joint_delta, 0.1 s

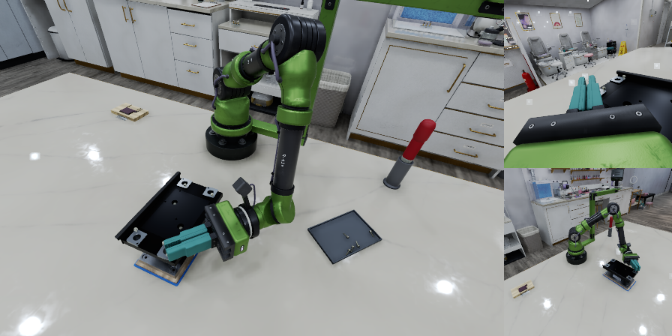R joints -51 52 -11 113 -126 100 -47, 445 107 110, 78 -63 5, -63 -78 3, 6. Camera 607 294 500, -70 -25 -67, -38 92 6

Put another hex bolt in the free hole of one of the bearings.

R503503499496502498497494
